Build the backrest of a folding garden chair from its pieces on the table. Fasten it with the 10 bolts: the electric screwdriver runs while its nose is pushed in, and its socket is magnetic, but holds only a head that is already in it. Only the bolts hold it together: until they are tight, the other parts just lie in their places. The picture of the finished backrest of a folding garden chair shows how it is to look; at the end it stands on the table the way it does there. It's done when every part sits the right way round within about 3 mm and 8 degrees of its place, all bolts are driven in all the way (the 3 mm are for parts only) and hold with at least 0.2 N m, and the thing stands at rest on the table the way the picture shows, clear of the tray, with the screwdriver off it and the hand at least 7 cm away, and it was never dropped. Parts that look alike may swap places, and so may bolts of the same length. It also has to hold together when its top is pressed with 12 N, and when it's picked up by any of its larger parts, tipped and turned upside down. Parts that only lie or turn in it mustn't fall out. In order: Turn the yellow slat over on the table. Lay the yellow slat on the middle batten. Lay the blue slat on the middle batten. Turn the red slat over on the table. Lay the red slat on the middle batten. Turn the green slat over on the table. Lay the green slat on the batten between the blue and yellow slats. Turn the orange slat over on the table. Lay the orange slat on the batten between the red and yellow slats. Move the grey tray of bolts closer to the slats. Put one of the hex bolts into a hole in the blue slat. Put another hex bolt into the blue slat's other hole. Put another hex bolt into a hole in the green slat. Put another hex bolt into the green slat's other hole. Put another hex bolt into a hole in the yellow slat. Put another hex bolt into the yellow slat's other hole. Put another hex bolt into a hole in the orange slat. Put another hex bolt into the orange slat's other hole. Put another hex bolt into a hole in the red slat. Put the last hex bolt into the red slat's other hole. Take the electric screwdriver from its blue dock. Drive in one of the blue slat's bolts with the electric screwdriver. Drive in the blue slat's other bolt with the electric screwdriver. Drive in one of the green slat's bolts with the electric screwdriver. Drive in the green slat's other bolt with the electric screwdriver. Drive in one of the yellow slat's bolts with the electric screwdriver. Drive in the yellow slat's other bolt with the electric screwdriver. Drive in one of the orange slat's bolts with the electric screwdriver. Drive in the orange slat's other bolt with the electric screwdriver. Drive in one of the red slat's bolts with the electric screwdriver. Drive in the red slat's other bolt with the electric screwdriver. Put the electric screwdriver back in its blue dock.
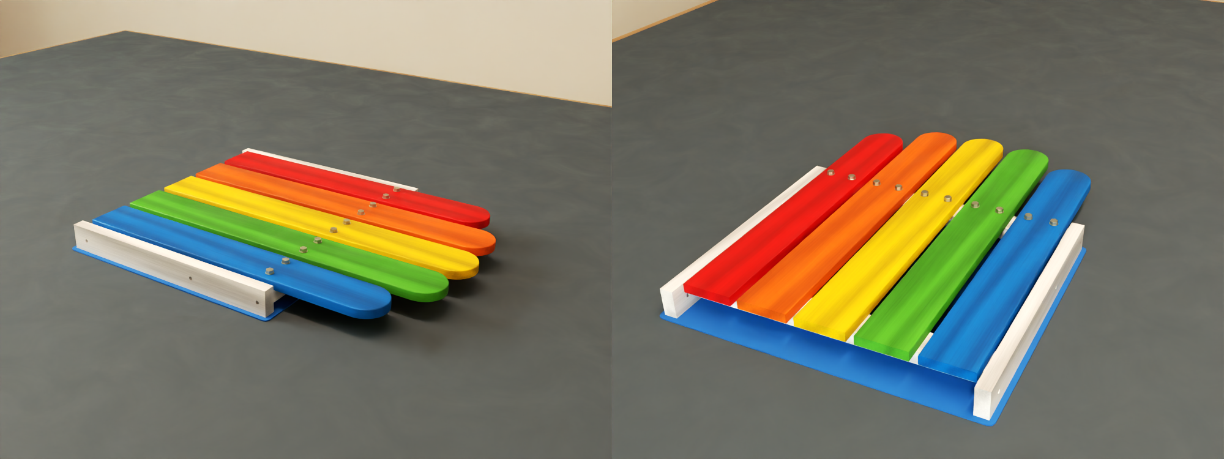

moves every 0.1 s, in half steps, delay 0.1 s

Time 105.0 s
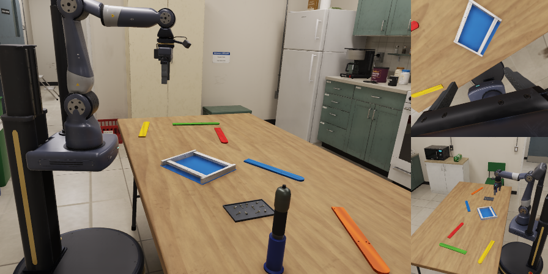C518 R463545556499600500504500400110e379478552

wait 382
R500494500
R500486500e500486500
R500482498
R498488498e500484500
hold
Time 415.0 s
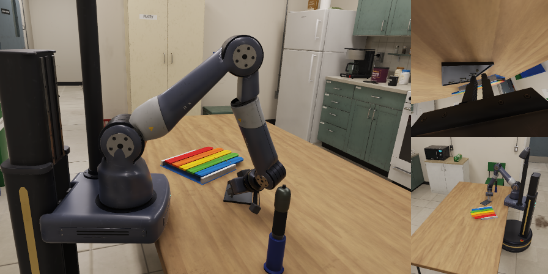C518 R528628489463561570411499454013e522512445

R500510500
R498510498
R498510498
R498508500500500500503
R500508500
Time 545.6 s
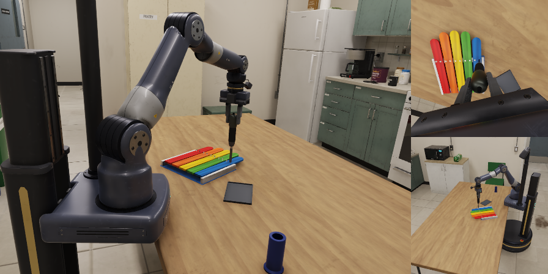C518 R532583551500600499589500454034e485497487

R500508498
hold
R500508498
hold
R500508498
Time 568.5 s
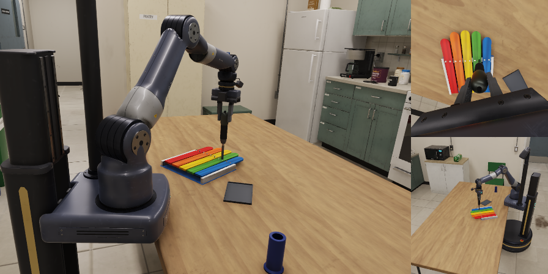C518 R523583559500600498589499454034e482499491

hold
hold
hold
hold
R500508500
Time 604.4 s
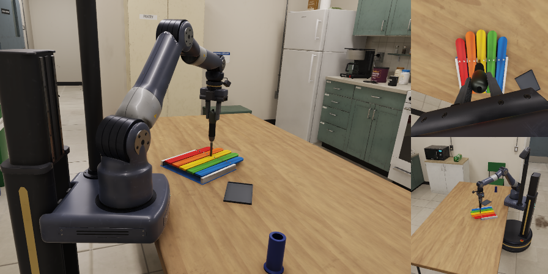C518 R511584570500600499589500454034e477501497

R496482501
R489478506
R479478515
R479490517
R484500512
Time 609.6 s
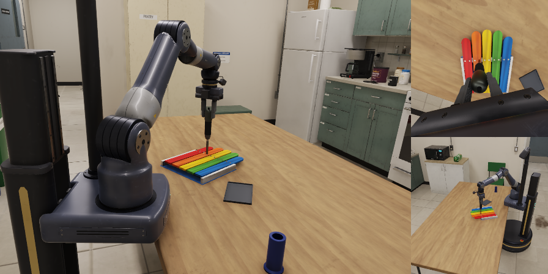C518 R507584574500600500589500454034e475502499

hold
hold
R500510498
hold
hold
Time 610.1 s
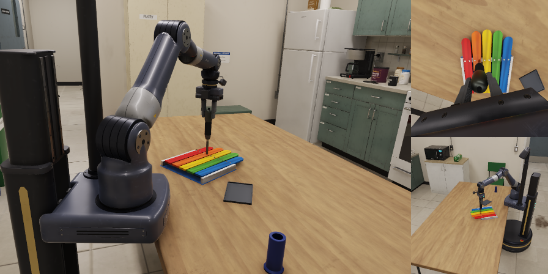C518 R507584574500600500589500454034e475502499

hold
hold
hold
R501510496
hold
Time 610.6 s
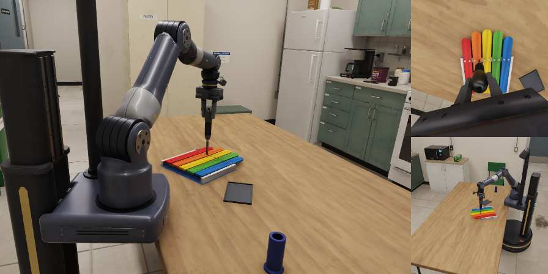C518 R507584574500600500589500454034e475502499

hold
hold
hold
R498510498
hold
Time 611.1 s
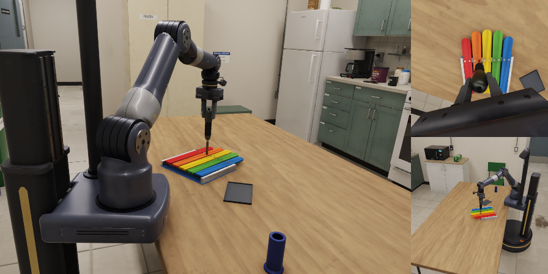C518 R507584574500600500589500454034e475502499

hold
hold
hold
hold
hold
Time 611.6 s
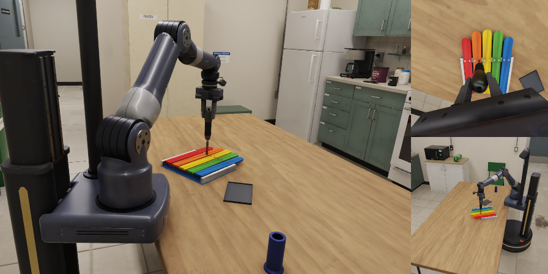C518 R507584574500600500589500455034e475502499

hold
hold
R500510498
hold
hold
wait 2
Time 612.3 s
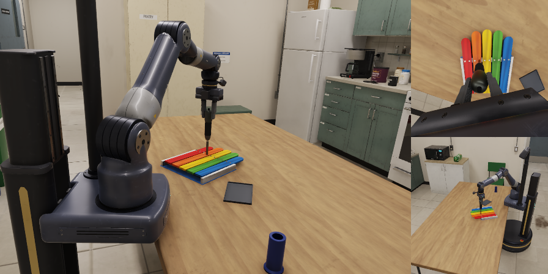C518 R507584574500600499589500454034e475503499

hold
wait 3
R501504496
R499498496
R498488498
R496480501
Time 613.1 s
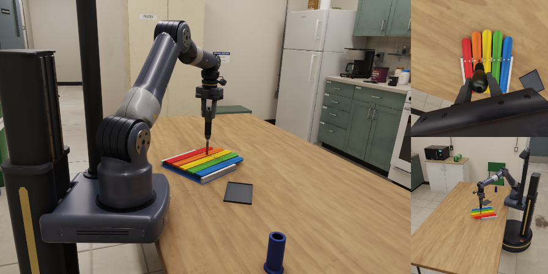C518 R507583574500600500589500454034e475502499

R489478508
R479484515
R481496515
R491500509
R496498501
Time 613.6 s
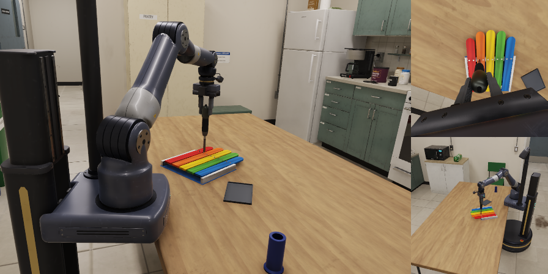C518 R503581577500600499589499454034e473503500

R498498500
hold
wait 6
R499498496
R501500496
R500502498
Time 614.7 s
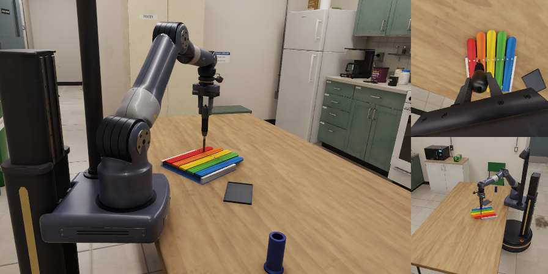C518 R503581577500600499589499454034e473503500

R500504500
R498504498
hold
R500504498
hold
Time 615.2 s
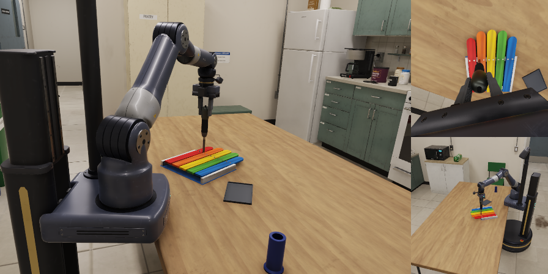C518 R503582577500600500589500454034e473503501

hold
hold
hold
hold
hold
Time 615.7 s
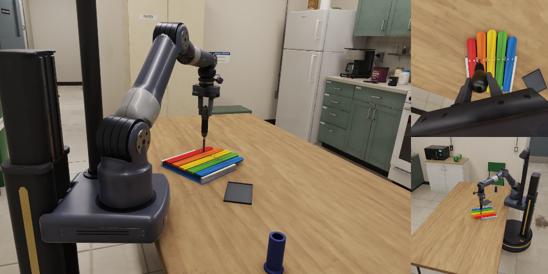C518 R503582577500600499589500454034e474504501

R500504498
R500506498
R500508498
R500508498
R500508498
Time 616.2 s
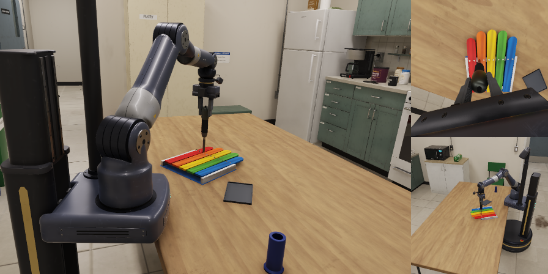C518 R503583577500600499589500454034e474504501

R500508498
R500508498
R500508498
R500510498
hold
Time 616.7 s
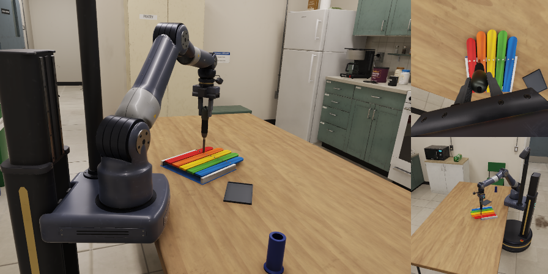C518 R503583578500600499589500454034e474504501

hold
hold
R500508498
R500510498
hold
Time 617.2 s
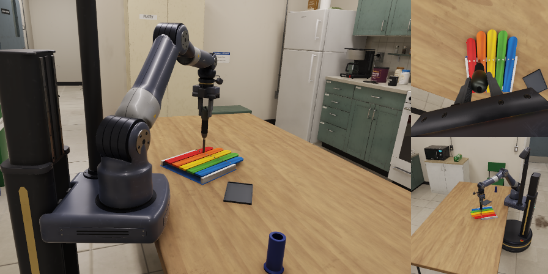C518 R503583578500600499589500454034e474504501

hold
hold
hold
R500510498
hold
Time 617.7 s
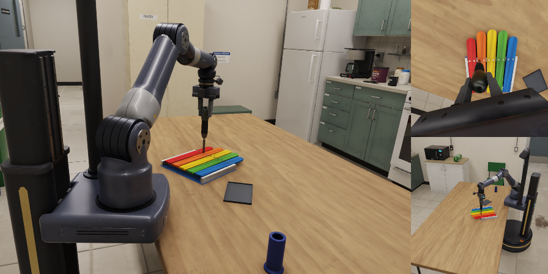C518 R503584578500600499589500454034e474504501

hold
hold
hold
R500510498
hold
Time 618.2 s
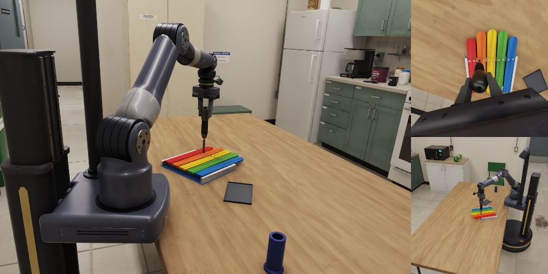C518 R503584578500600499589500454034e474504501

hold
hold
hold
hold
hold
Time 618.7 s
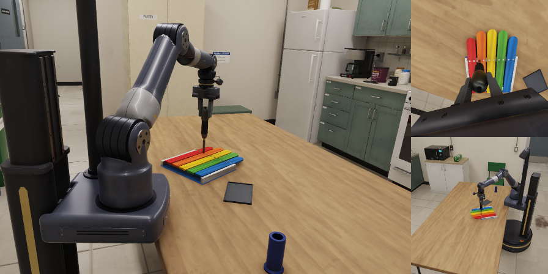C518 R503584578500600499589500454034e474504501

R500510498
hold
hold
hold
hold
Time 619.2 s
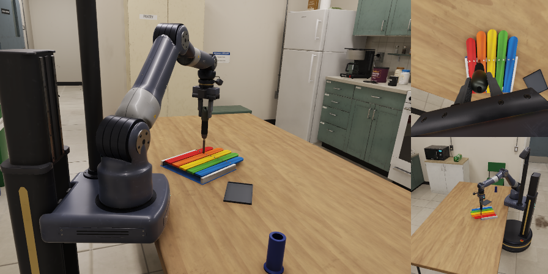C518 R503584578500600499589500454034e474504501

hold
hold
R500510498
hold
hold
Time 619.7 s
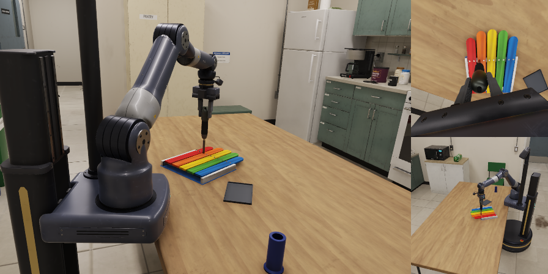C518 R503584578500600499589500454034e474504501

hold
hold
hold
hold
hold
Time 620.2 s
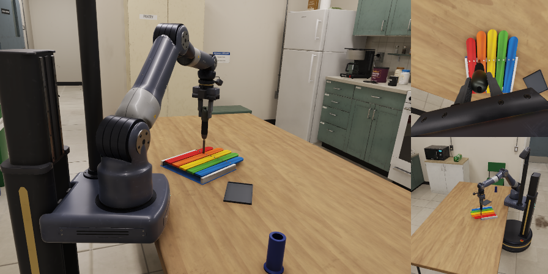C518 R503584578500600499589500455034e474504501

hold
hold
hold
hold
hold
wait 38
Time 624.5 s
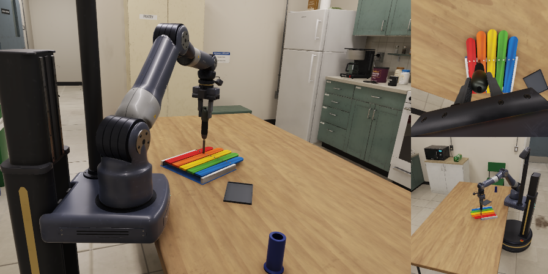C518 R503584578500600499589500454034e474504501

R500506498
R500498498
R498490498
R496482501
R491476507
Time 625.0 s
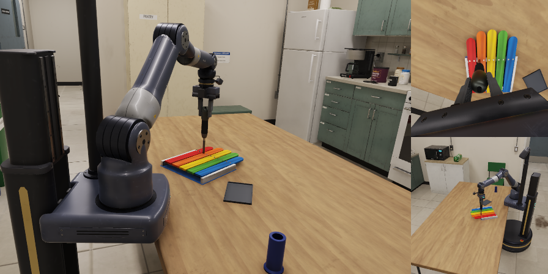C518 R503583578500600499589500454034e474504501

R480478513
R475492514
R482500513
R491502507
hold
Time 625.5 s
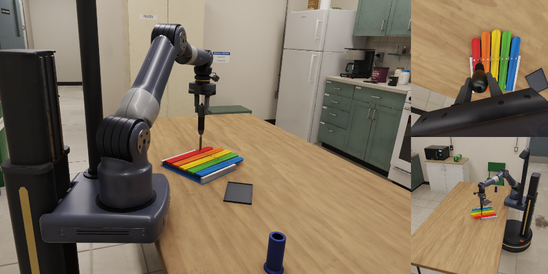C518 R499581581500600499589499454034e472505503

hold
hold
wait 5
R498498498
R498500498
R500502498
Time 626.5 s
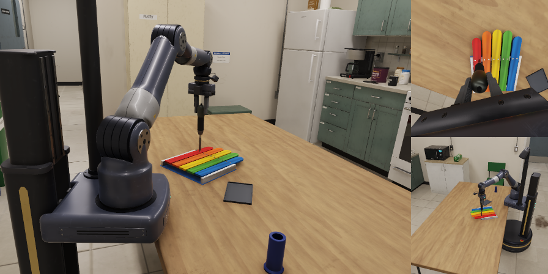C518 R498581581500600499589499454034e471505503

R500504498
R500504498
R498506498
hold
hold
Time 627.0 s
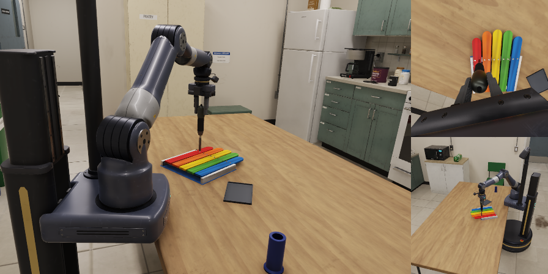C518 R498582582500600499589499454034e472505503

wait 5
R500506498
hold
R500508498
hold
R499508496
R499508496
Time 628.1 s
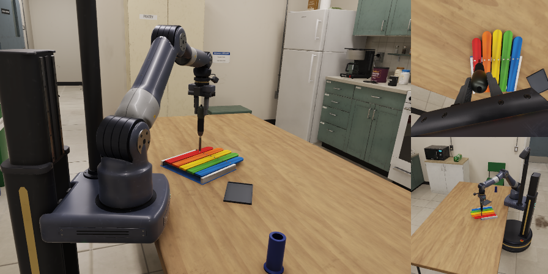C518 R499582582500600499589499454034e472506503

R500508498
R500508498
hold
R498508498
hold
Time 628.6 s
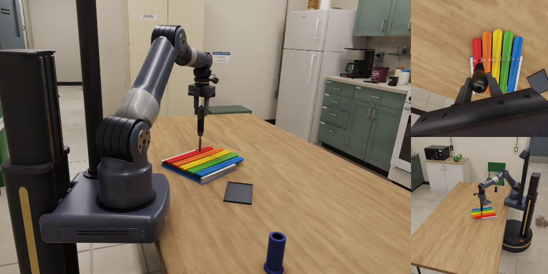C518 R499583581500600499589499454034e472506503

R500508498
R500510498
hold
hold
hold
